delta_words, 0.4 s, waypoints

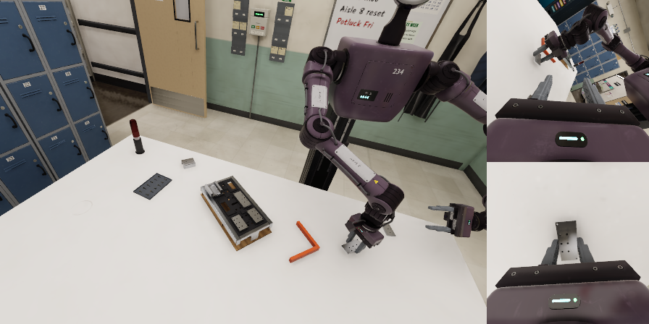R 486 726 472, 0 100 0, -39 0 92, 36. L 739 590 510, -99 6 8, -1 -84 54, 61. Base. Camera 753, 5 61 79, 100 -9 0

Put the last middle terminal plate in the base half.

R left 42 up 39 away 11 cw 7 close 35 L left 14 down 26 away 13 tipnear 13 cw 3 tipright 17 open 17 B500500500
